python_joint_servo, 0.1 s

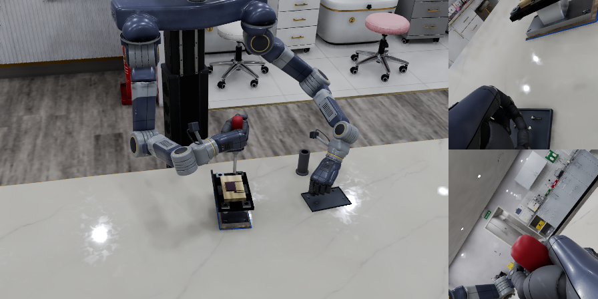R joints 14 27 -22 82 109 -91 18, 391 19 328, -76 64 13, 65 75 7, 0, tips 35 63 103, 20 35 71, 6 36 68, -9 32 63, -22 31 60. L joints 72 50 -89 74 87 -61 -66, 477 275 17, 1 -4 -100, -50 87 -4, 0, tips 18 -40 106, 19 -53 108, 6 -45 63, -10 -43 56, -22 -41 51. Torso joints 590. Base. Camera 1620 -558 1149, -76 32 -57, 38 93 2
right.servo_j([0.242, 0.463, -0.388, 1.436, 1.904, -1.585, 0.319])
right.gripper.move(0.000)
right.move_thumb(0.035, 0.063, 0.103)
right.move_index(0.020, 0.035, 0.071)
right.move_middle(0.006, 0.036, 0.068)
right.move_ring(-0.009, 0.032, 0.063)
right.move_little(-0.022, 0.031, 0.060)
left.servo_j([1.248, 0.873, -1.558, 1.299, 1.516, -1.062, -1.157])
left.gripper.move(0.000)
left.move_thumb(0.018, -0.040, 0.106)
left.move_index(0.019, -0.053, 0.108)
left.move_middle(0.006, -0.045, 0.063)
left.move_ring(-0.010, -0.043, 0.056)
left.move_little(-0.022, -0.041, 0.051)
torso.move(0.590)
base.move(0.000, 0.000, 0.000)

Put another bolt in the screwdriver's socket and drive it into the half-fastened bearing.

right.servo_j([0.213, 0.492, -0.370, 1.346, 1.918, -1.516, 0.340])
right.move_thumb(0.034, 0.065, 0.102)
right.move_index(0.022, 0.045, 0.055)
right.move_middle(0.006, 0.045, 0.056)
right.move_ring(-0.010, 0.043, 0.054)
right.move_little(-0.021, 0.040, 0.048)
left.servo_j([1.224, 0.886, -1.529, 1.308, 1.535, -1.085, -1.013])
left.move_thumb(0.018, -0.045, 0.103)
left.move_index(0.020, -0.047, 0.104)
left.move_middle(0.006, -0.044, 0.063)
left.move_ring(-0.011, -0.043, 0.055)
left.move_little(-0.021, -0.041, 0.052)
